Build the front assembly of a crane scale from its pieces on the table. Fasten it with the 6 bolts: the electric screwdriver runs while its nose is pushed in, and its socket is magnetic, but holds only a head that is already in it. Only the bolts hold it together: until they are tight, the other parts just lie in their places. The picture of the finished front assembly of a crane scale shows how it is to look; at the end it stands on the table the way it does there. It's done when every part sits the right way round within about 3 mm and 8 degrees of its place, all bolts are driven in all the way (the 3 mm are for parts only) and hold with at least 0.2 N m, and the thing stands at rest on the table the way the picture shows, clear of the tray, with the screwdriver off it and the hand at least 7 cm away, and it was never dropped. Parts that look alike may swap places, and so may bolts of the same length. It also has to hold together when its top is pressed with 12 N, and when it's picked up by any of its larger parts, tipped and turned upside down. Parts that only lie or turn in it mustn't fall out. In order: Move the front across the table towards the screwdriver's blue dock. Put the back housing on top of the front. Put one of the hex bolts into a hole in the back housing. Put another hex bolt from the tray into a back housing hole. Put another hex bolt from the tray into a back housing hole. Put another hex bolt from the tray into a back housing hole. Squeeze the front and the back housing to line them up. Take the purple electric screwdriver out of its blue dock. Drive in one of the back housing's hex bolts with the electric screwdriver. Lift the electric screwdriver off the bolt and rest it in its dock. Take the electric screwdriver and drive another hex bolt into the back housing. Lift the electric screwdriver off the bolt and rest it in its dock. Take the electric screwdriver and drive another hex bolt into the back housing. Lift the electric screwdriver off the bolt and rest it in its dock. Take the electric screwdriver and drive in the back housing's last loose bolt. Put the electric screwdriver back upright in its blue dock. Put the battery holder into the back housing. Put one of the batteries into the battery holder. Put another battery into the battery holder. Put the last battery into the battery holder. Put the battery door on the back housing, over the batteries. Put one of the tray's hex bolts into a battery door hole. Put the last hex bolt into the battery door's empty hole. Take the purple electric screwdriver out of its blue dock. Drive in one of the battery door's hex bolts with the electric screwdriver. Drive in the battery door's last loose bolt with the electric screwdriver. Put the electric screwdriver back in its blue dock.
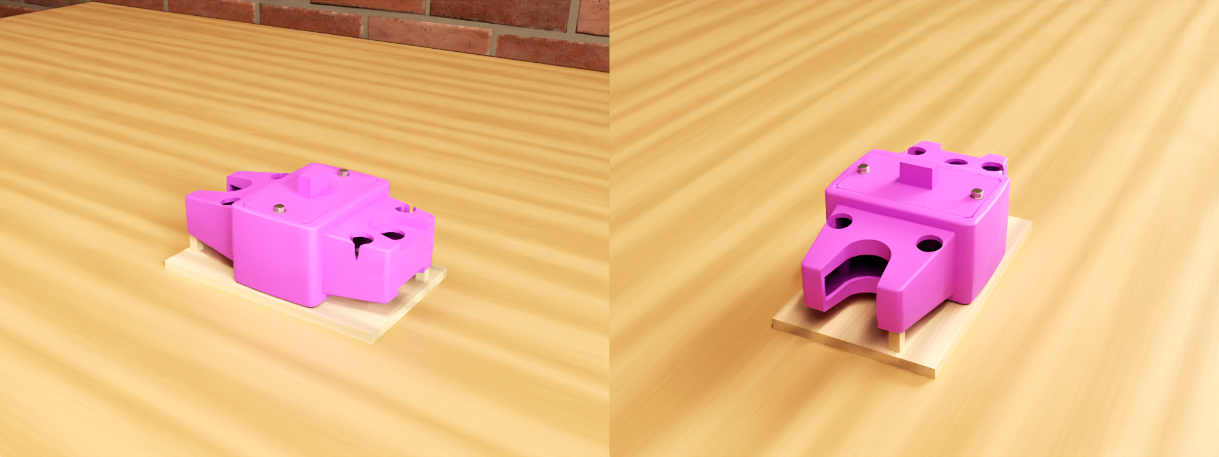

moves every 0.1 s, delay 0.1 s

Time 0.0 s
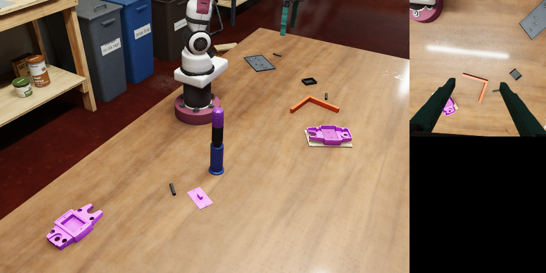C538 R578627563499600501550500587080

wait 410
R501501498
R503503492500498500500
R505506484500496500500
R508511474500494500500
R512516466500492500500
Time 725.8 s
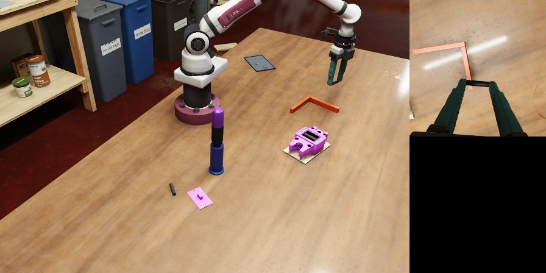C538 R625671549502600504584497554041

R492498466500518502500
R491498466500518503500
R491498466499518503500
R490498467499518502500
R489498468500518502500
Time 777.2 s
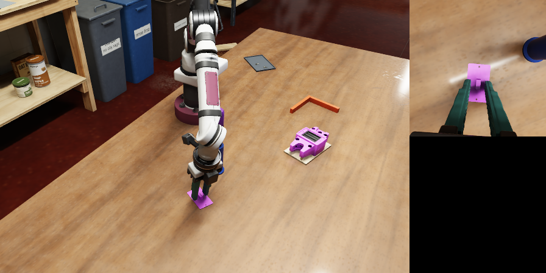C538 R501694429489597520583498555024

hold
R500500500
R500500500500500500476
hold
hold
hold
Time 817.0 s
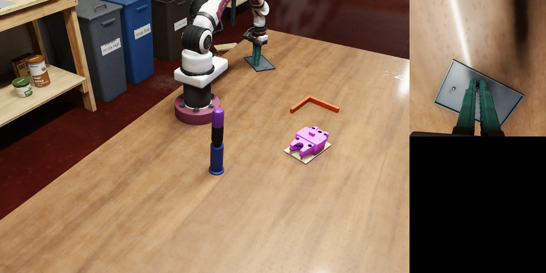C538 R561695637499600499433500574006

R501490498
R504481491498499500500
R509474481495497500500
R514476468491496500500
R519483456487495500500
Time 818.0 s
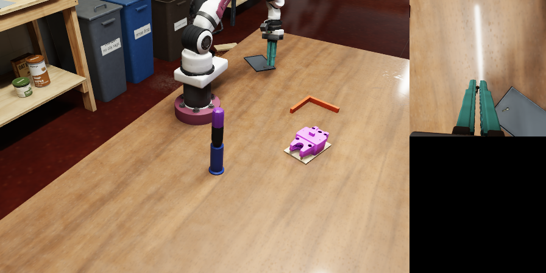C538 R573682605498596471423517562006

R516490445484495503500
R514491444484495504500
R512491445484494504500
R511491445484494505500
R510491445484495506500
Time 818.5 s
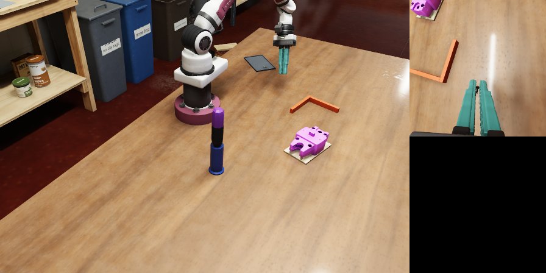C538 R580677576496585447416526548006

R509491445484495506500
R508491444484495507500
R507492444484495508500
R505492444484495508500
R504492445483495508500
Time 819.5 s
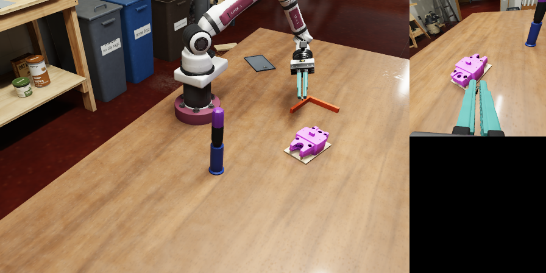C538 R584670514486540409403514521006

R498498452485496512500
R497499454486497512500
R496507461488498511500
R496518471490498509500
R498521483494498505500
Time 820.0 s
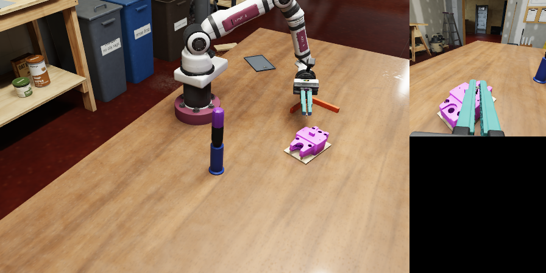C538 R582671494484517403401499516006

R499518493
R500511498500499501500
R500505499
hold
hold
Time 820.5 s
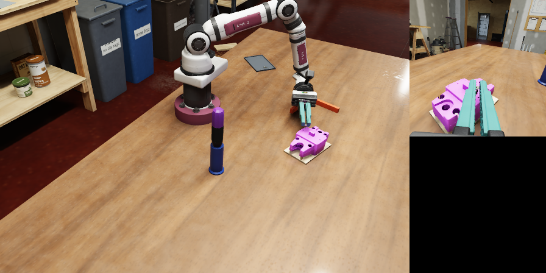C538 R582678490485513402401496514006

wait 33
R499501500
R498502500
R498503500500500501500
R499504500
R499504500
hold
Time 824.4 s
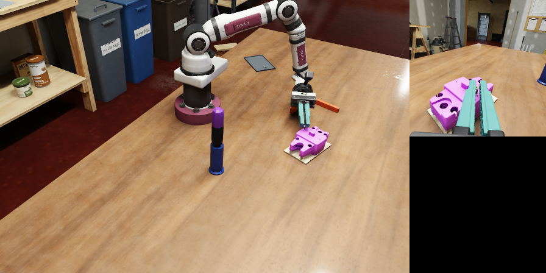C538 R581679490485513402401495515006

hold
hold
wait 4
R500500500501501499500
R500500500501501498500
R499501500501501498500
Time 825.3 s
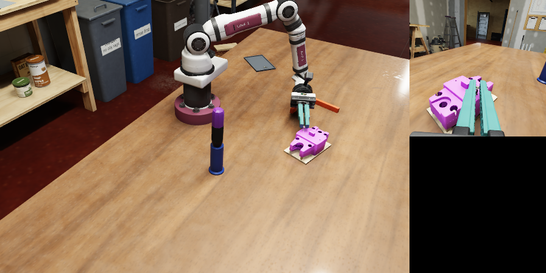C538 R581679490484514402401496515006

hold
R500501500500500499500
R500501500
R500502500
hold
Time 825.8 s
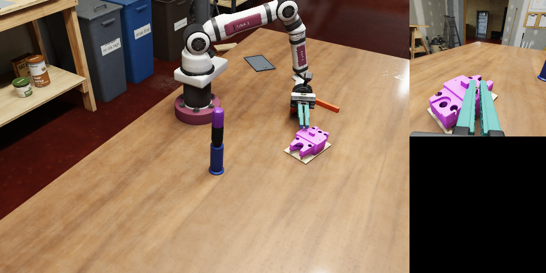C538 R581680490484515402401498516006

R500501500
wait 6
R500501500
R500502500
R500502500
R500502500
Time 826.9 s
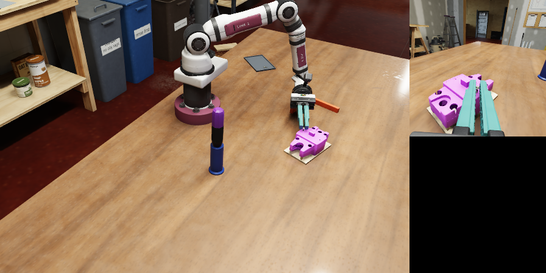C538 R581681490484515402401498516006

R500502500
R500501500500500500515
R500501500500500500504
hold
R500496501
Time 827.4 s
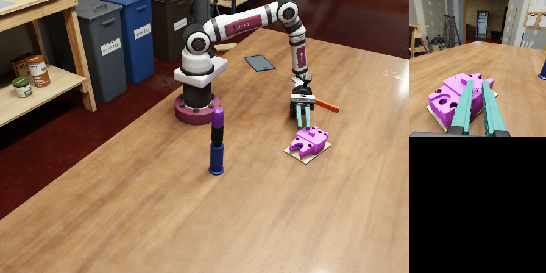C538 R581682490484515402401498516019

R500490501
R500483504
R501478507500500500512
R501478508
R501482507
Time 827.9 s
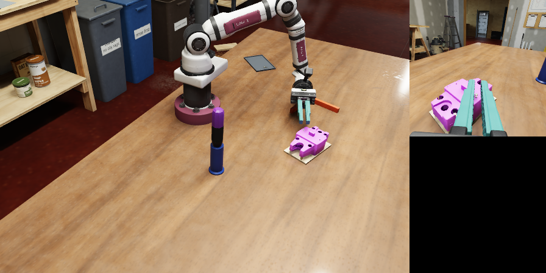C538 R581675492485515402401498515010

R501489504
R500495502
hold
R500500500
hold
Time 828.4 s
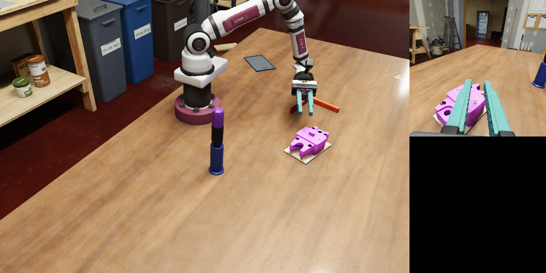C538 R581670494484515402401498516022

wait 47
R500500501
R500500504501501498500
R501499509503501495500
R502498517505502491500
R502498523507503488500
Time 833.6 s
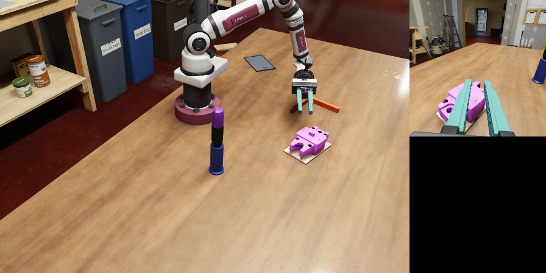C538 R581670497484519403401503517022

R502498528508504486500
R502498531509505485500
R501499533509506485500
R501500534510506485500
R501501535510506485500
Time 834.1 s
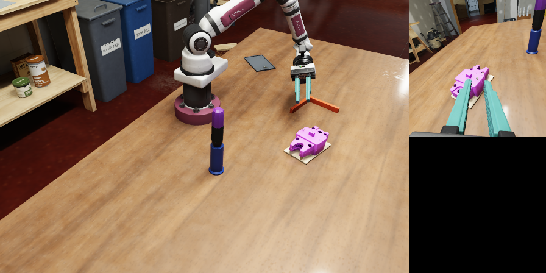C538 R583669513484537408407525526022

R501501537511507485500
R501502538511507486500
R500503540511507487500
R500503541511508487500
R499502542512508487500
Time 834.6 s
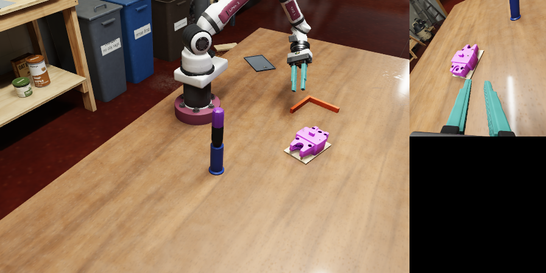C538 R584670534487557419420542543022

R498503542512508488500
R497504544513509488500
R497505545513509489500
R497505545513510490500
R496506546513510490500
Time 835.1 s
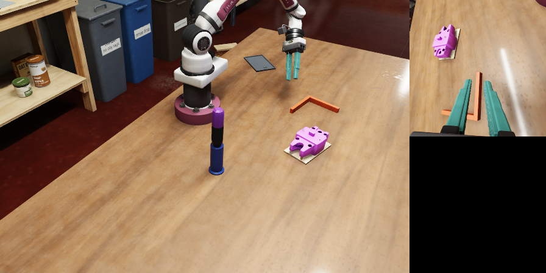C538 R584672558491575435438547563022

R495506548514510490500
R494506548514510491500
R493506549514511492500
R492507550514511493500
R491507551515511493500
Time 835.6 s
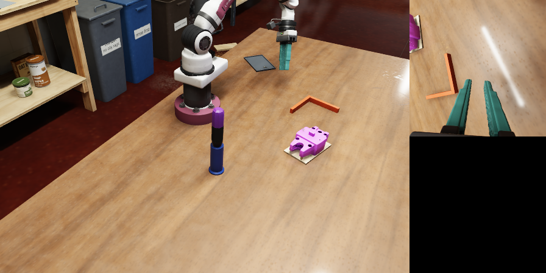C538 R581674583495589455459539583022

R490508551515512494500
R489508552515512495500
R488509551515512496500
R487509551515512496500
R485509551516512497500
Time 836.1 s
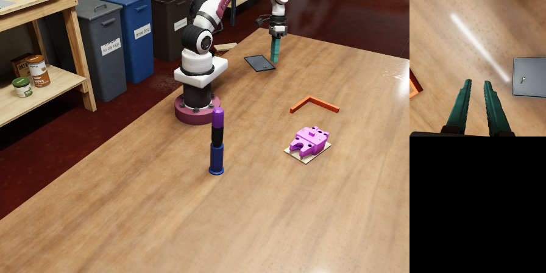C538 R576679613498598481484518597022

R485512547515512498500
R488520537512510499500
R492525527509506500500
R496522515506503500500
R498516506
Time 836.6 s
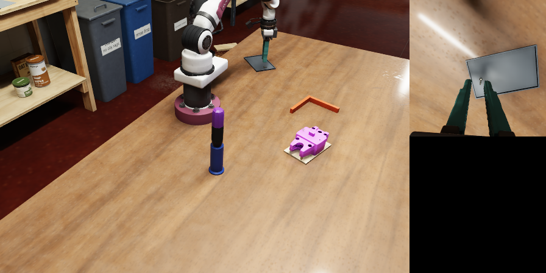C538 R571687630498600498498501600022

R500509501
R500503500
hold
hold
hold
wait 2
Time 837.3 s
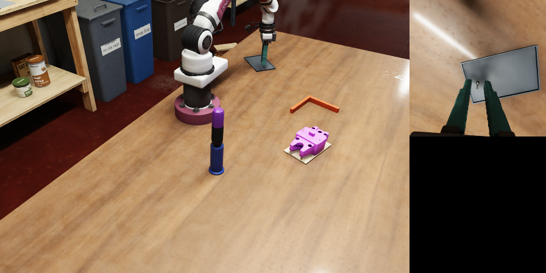C538 R571690630499600500499500600022

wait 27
R500501500500500500490
R500504500
R500508500
R500509500
R500508500
R500507500
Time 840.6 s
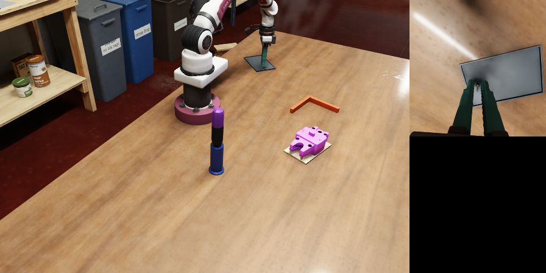C538 R571693630499600500499500600012

R500506500
R500505500
R500504500
hold
hold
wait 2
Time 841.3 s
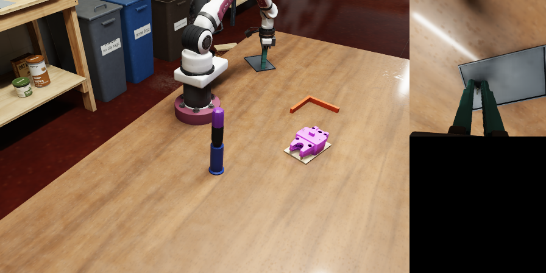C538 R571696630499600501499499600012

hold
hold
hold
hold
hold
hold
hold
hold
hold
hold
hold
hold
R500502500500500500488
hold
hold
R500502500
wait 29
R500500499
R501493499
R503484495498499500500
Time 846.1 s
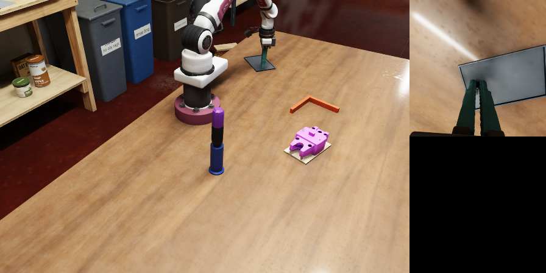C538 R571695630499600501499499600006

R509477486496495500500
R515475476493492500500
R521480466490489501500
R526486459487487502500
R527489455486486503500
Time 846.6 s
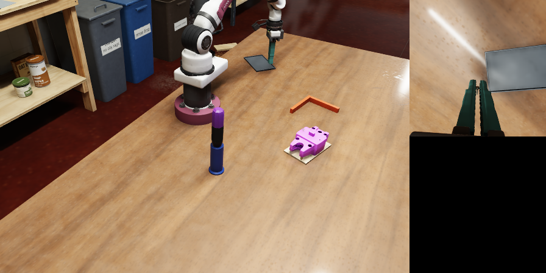C538 R578685619498599490485510598006

R526490453486487503500
R526490451486487504500
R525491450485487504500
R523491448485488505500
R522491447485488507500
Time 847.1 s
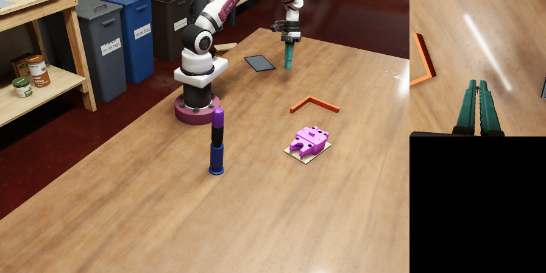C538 R590680594496594466462530587006

R521492446486489508500
R519492446486490508500
R516492445486490509500
R514492444485491510500
R513493444486492511500
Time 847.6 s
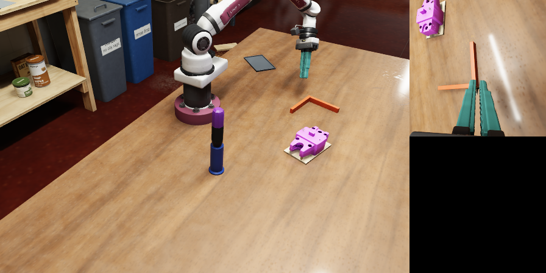C538 R599676565490582444441540570006

R511493445486492512500
R508493444487493513500
R506493444487494514500
R504494445487496515500
R503494446488497515500
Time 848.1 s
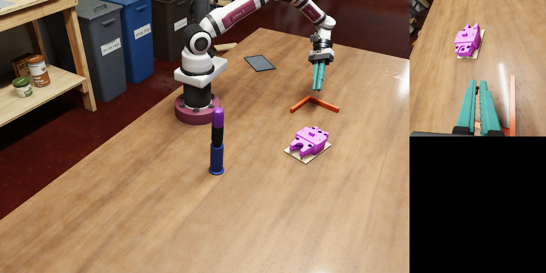C538 R603673535479564426424537554006

R500495446488497515500
R498495448489498516500
R495495450490499517500
R493496451491501517500
R491498452491502517500
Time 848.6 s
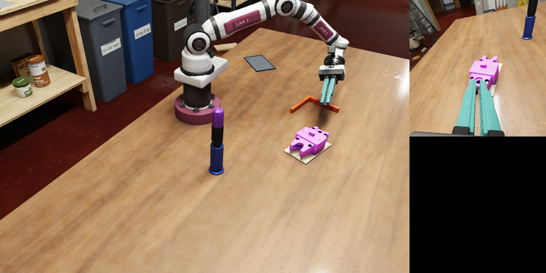C538 R601670507465542416414522547006

R489499454492503517500
R486499456493504517500
R485502459494504516500
R487512466495504514500
R491520476496503510500
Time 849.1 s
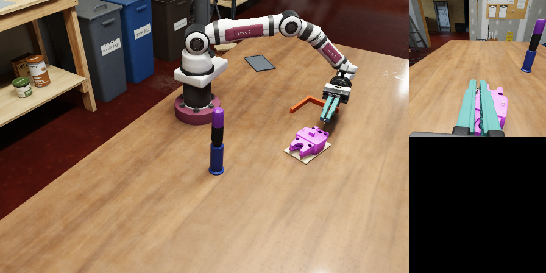C538 R593671483448518416415500553006

R495521487498501506500
R498517495
R500509498500500500500
R500503500
hold
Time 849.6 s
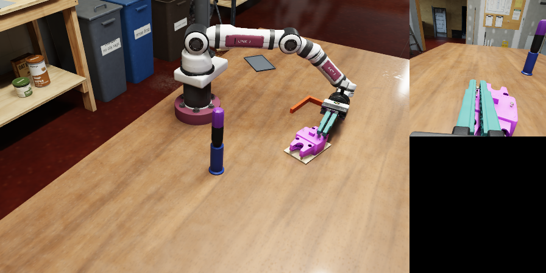C538 R591678480446513417416497554006

hold
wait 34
R500502499
R500504499
hold
hold
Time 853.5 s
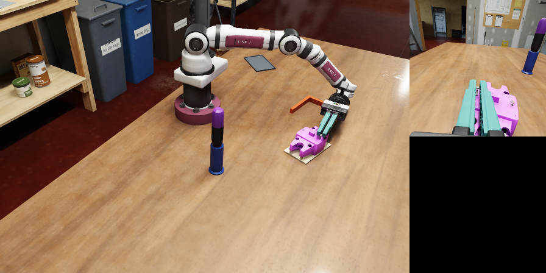C538 R591679479446513417416497554006

R500501500
hold
hold
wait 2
R500500500499500500500
hold
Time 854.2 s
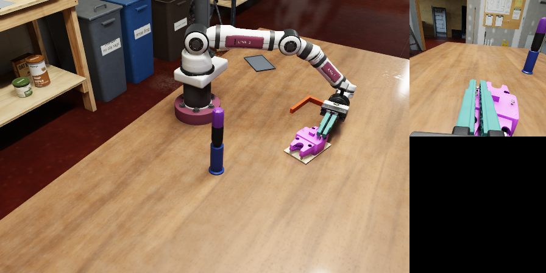C538 R591679479446513417416497554006

R499501500499501499500
hold
R500501500
R501501500
R500502500
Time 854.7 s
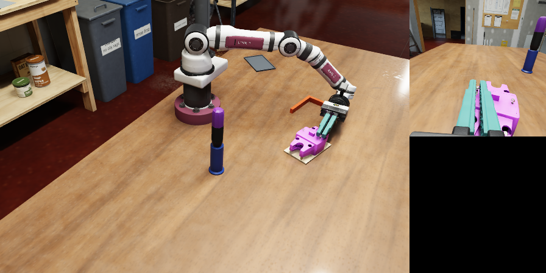C538 R591680479446513417416498555006

hold
R500501500
hold
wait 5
R500501500
R500502500
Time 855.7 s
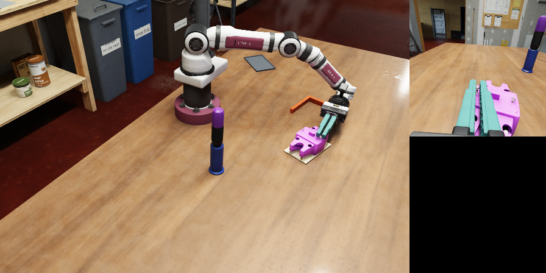C538 R591680479446513417416498555006

R500502500
R500502500
R500502500
R500502500
R500501500500500500514
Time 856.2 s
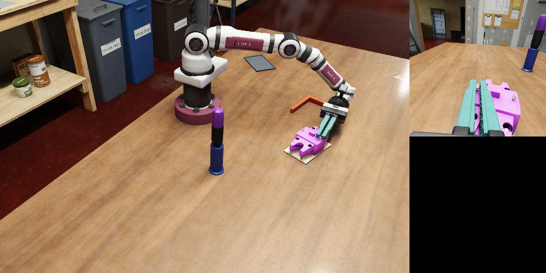C538 R591681479446513417416498555006

R500500500500500500504
R500497500
R500491501
R501484503
R504478505
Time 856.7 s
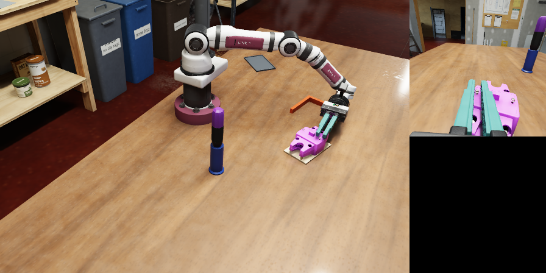C538 R591679480446513417416498555010

R505478506500500500512
R503482506
R502488504
R501494502
hold
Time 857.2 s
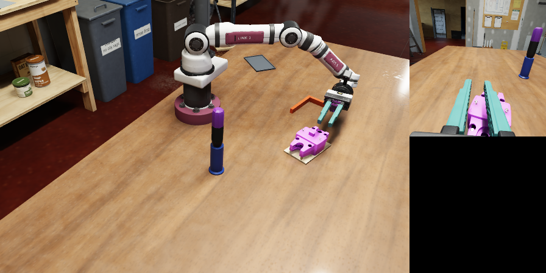C538 R593670482446513417416499554022

hold
hold
hold
hold
hold
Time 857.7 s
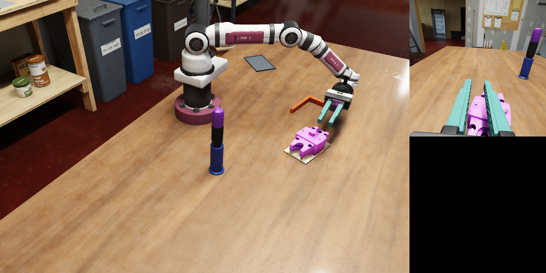C538 R593670482446513417416498555022

hold
hold
hold
hold
hold
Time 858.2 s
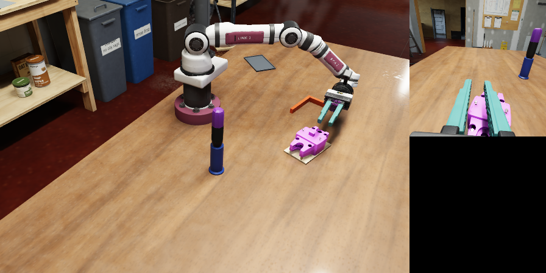C538 R593670482446513417416498555022

hold
hold
hold
hold
hold
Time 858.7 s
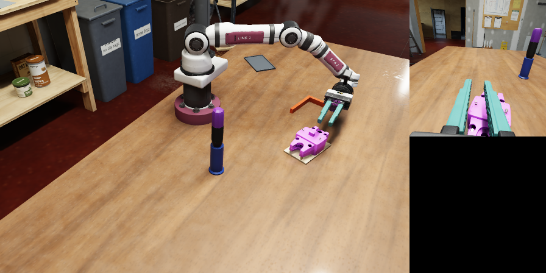C538 R593670482446513417416498555022

hold
hold
hold
hold
hold
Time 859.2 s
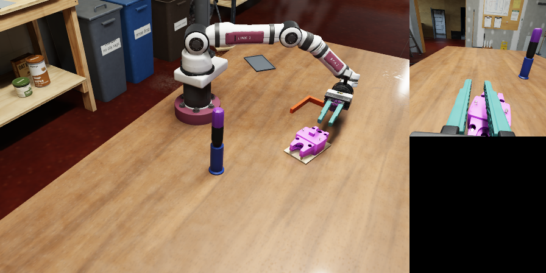C538 R593670482446513417416498555022

hold
hold
hold
hold
hold
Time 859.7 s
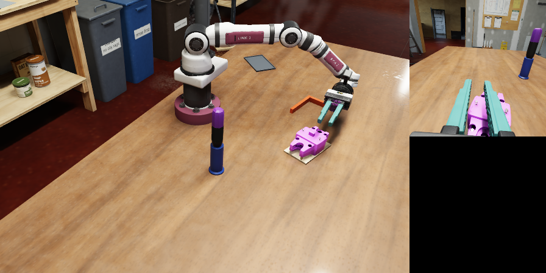C538 R593670482446513417416498555022

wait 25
R499500500500500500506
R494498498500501500500
R488495497501502499509
R478491495503503498500
R468488492504505497508
R459486491505507496500
